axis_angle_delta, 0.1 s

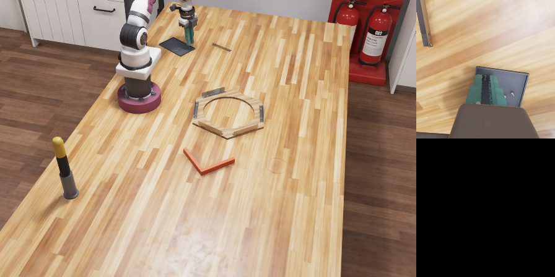R 86 431 45, 5 12 -99, -48 -87 -13, 11. Camera 603 -1361 1107, -17 73 -66, 97 25 2

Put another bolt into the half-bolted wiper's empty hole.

position: -0.4 0.1 -0.1; rotation: 0.54 0.83 0.10 0.5
